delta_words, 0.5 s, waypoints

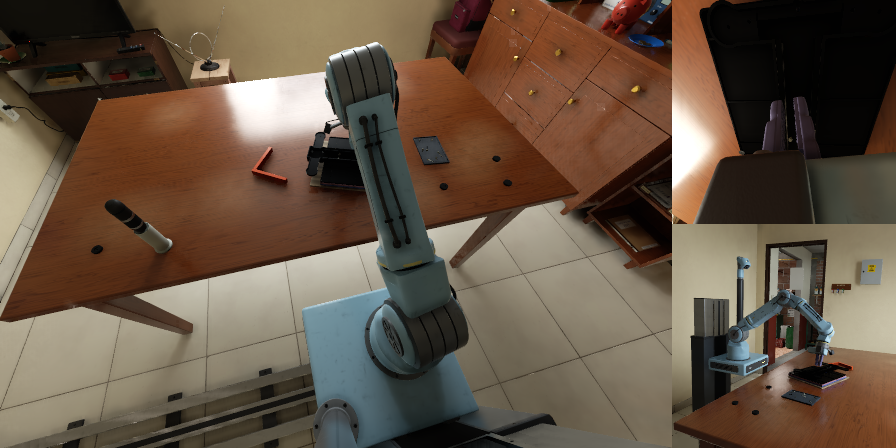R 86 570 684, 34 94 4, 3 3 -100, 11. Base. Camera 658, 0 84 54, 100 0 0

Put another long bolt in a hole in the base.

R right 30 up 1 away 5 tipnear 2 ccw 39 tipleft 3 B500500500
